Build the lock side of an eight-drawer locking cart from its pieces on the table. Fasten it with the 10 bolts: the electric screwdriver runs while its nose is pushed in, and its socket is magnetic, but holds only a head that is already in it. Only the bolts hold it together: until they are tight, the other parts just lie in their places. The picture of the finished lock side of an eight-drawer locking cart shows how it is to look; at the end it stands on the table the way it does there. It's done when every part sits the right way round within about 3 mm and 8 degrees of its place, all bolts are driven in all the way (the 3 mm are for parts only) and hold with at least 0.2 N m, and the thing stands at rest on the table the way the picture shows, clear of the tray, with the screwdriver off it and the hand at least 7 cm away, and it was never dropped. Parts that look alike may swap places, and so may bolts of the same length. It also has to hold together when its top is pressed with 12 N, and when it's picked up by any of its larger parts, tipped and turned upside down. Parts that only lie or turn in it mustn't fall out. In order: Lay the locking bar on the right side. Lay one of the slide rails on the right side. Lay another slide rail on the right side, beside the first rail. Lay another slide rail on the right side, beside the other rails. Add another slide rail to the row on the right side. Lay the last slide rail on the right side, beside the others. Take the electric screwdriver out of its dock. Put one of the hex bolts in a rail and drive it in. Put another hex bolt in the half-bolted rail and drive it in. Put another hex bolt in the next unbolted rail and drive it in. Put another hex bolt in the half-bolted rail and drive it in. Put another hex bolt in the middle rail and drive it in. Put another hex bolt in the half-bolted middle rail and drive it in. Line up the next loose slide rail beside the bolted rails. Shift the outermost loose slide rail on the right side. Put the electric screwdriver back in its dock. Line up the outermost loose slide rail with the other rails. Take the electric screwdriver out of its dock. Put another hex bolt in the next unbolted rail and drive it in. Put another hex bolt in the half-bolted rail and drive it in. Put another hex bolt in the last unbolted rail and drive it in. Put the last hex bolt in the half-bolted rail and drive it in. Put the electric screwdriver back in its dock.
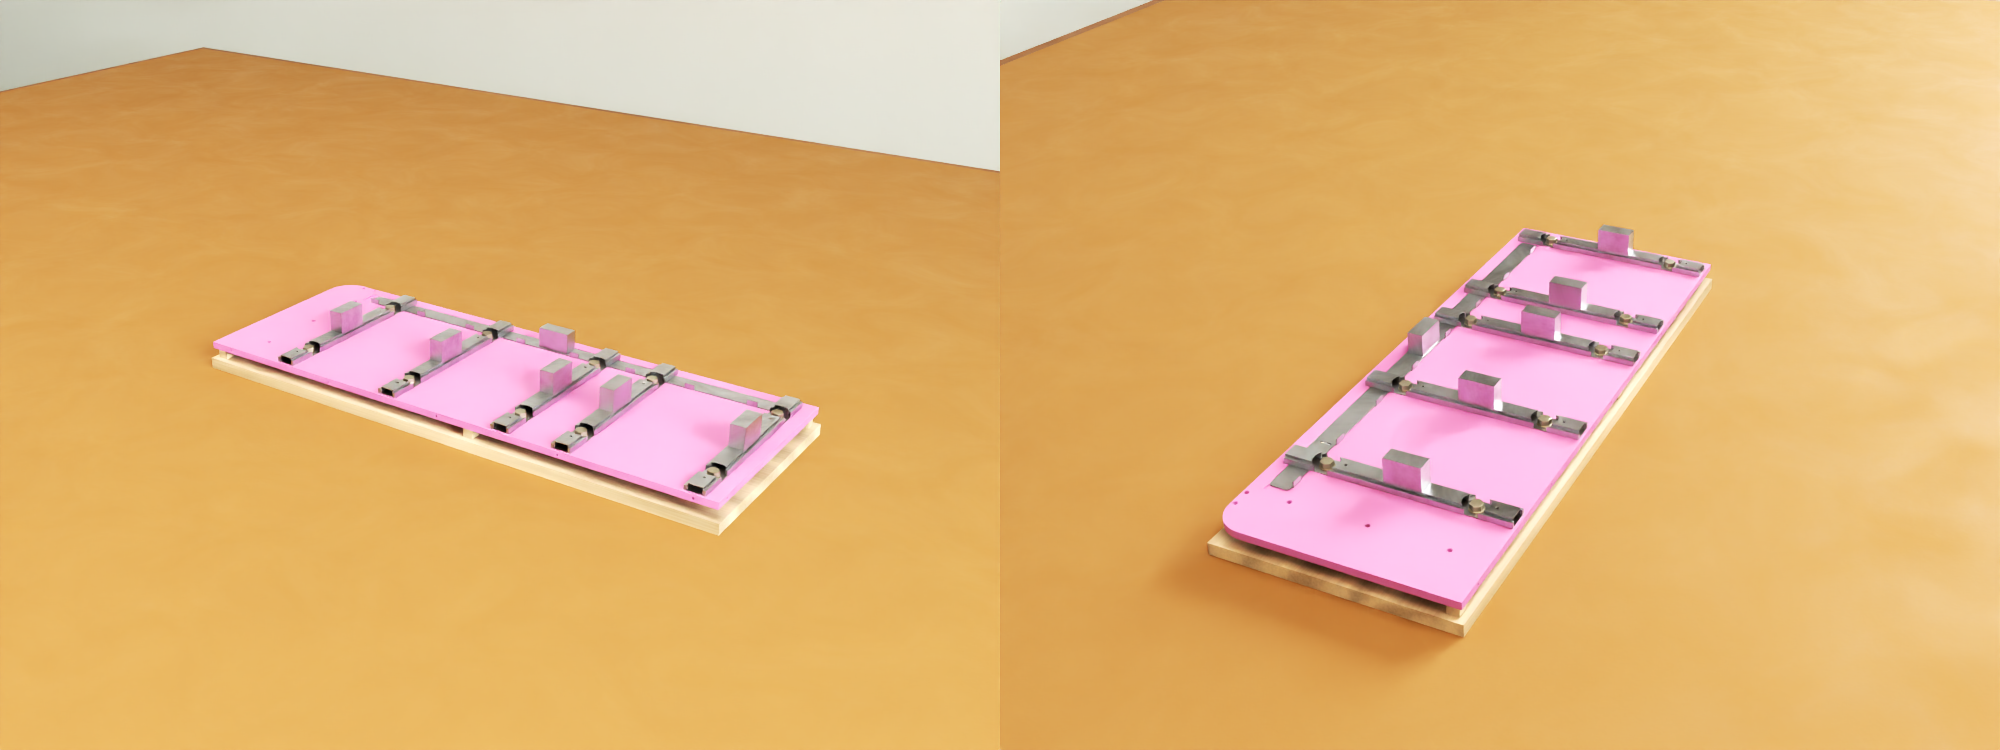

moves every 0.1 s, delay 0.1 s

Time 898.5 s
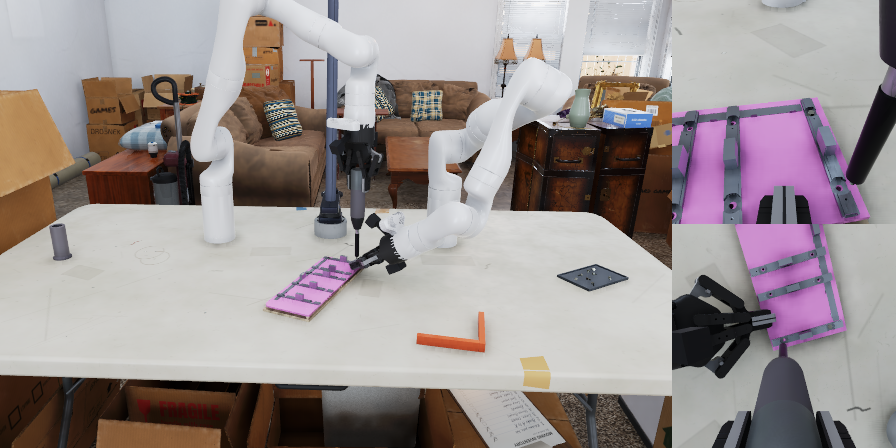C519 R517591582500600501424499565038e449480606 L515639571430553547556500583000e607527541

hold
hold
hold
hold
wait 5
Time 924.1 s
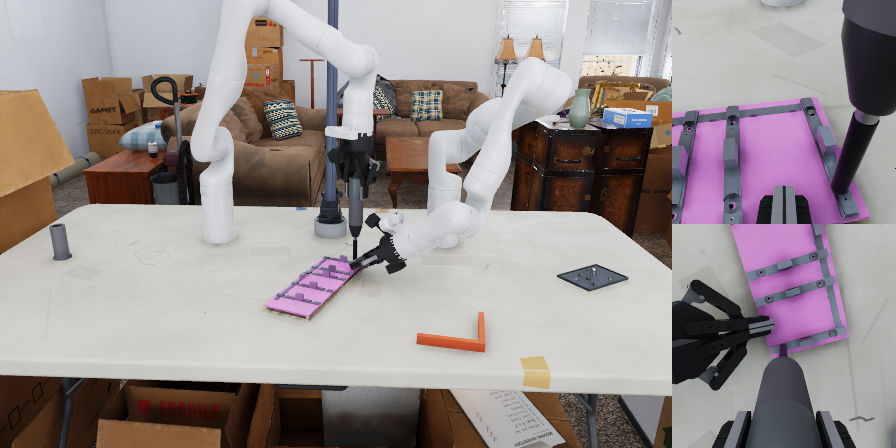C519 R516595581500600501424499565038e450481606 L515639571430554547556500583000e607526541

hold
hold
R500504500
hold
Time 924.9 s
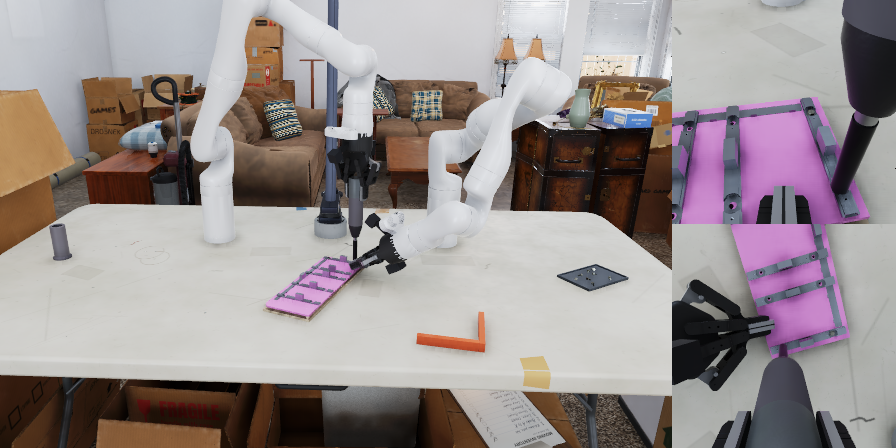C519 R516596581500600501424499565038e450481607 L515639571430554547556500583000e607526541

hold
R500504500
hold
hold
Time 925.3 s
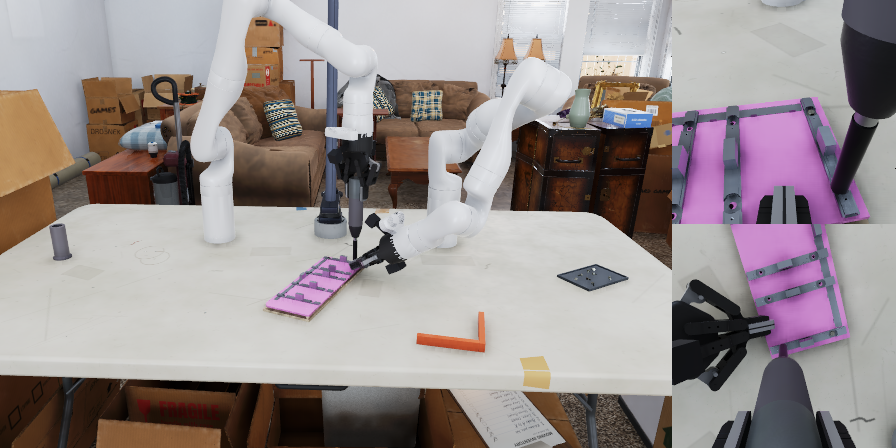C519 R516596581500600501424499565038e451481606 L515639571430554547556500583000e607526541

hold
hold
hold
hold
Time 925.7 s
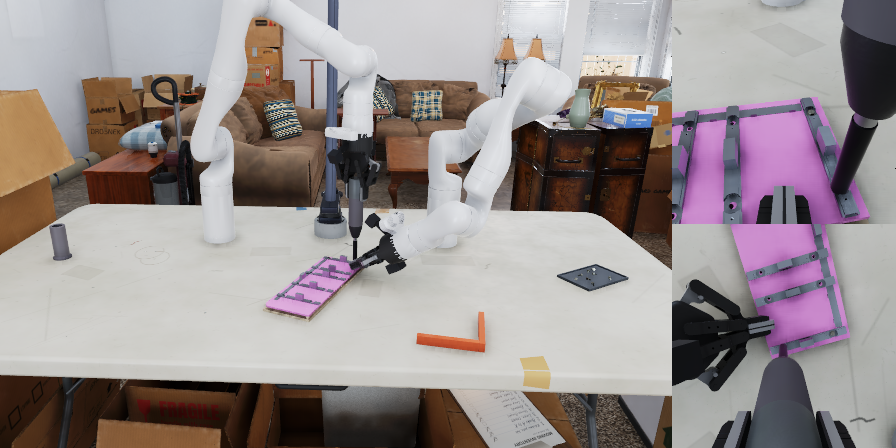C519 R516596581500600501424499565038e451481606 L515639571430554547556500583000e607526541

hold
hold
hold
hold
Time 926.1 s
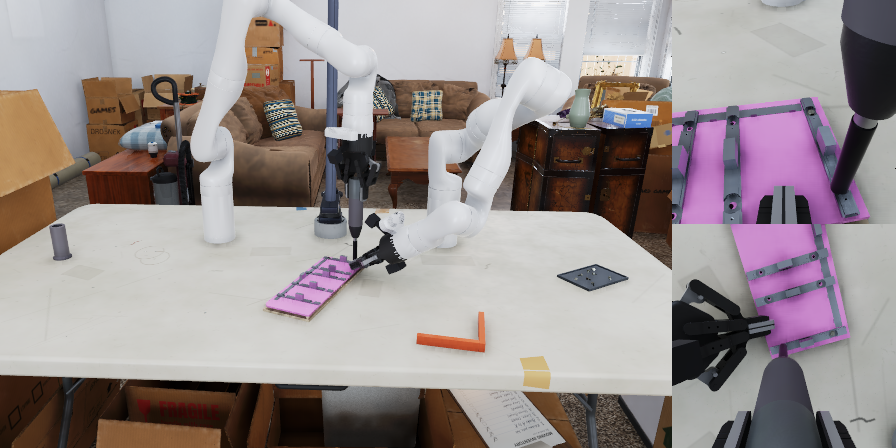C519 R516596581500600501424499565038e451481606 L515639571430554547556500583000e607526541

hold
hold
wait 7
R500501500
R500498500
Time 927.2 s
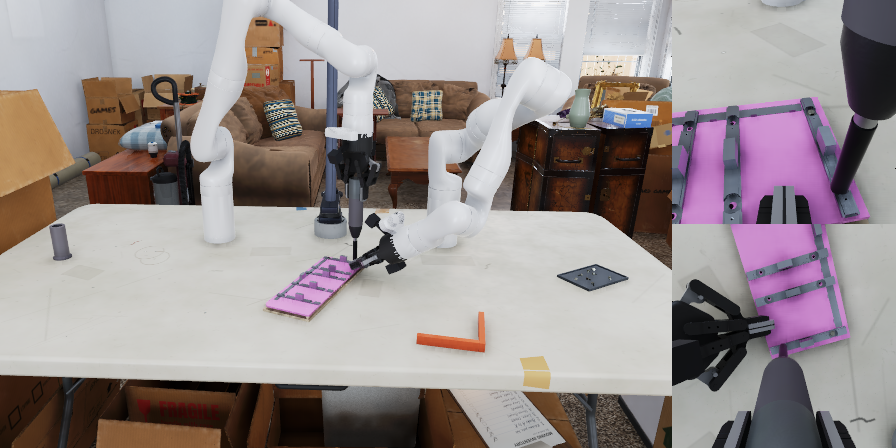C519 R516596581500600501424499565038e451481606 L515639571430554547556500583000e607526541

R500496500
R500494500
R501491500
R502486501 L500504499500500499509
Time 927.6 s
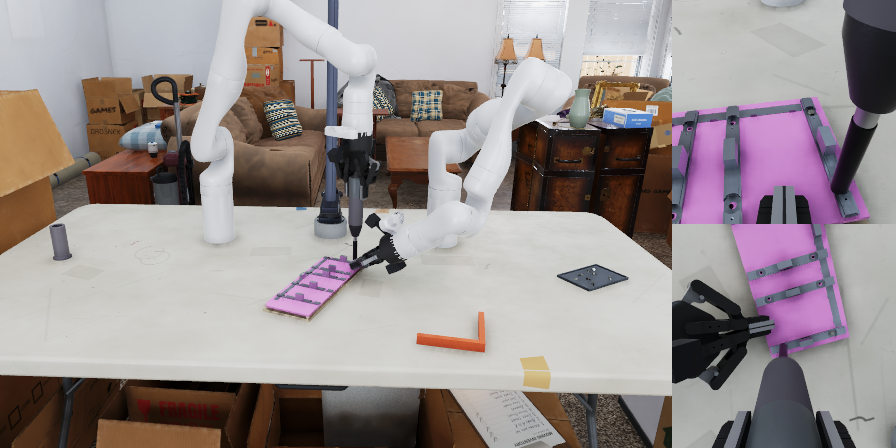C519 R516595581500600501424500565038e450480607 L515639571430554547556500583000e607526541

R503482502 L500501499
R502487504 L500498500
R501493503 L504490498
L508480495499500500504
